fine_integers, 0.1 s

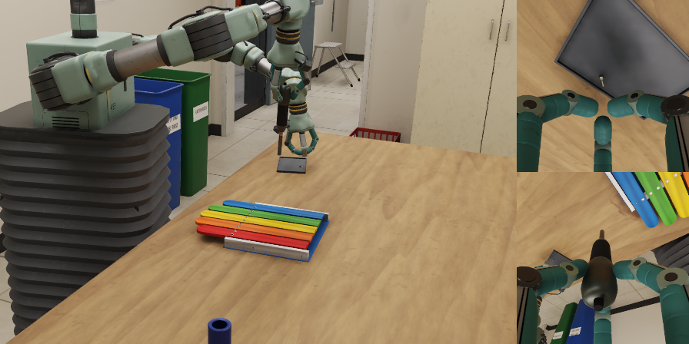R 533 61 1087, -5 22 -97, -99 -16 2, 28, tips 0 -25 144, 18 10 143, -18 10 143. L 583 437 803, 17 2 -99, -92 36 -15, 11, tips 0 14 132, 12 -7 132, -12 -7 132. Base. Camera 648 -1469 1421, -11 94 -34, 99 12 2
53279,6061,108713,-22824,19363,2813,2830,0,-2523,14437,1795,956,14318,-1823,1020,14319,58294,43739,80315,-16874,24656,-1145,1142,0,1388,13248,1211,-684,13240,-1157,-665,13217,0,0,0

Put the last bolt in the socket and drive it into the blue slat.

53217,5842,108882,-22793,19337,2829,1328,-100,-956,13675,607,333,13717,-141,-391,13211,58236,43606,80455,-16861,24642,-1128,1180,0,1362,13203,1174,-677,13254,-1183,-673,13234,0,0,0
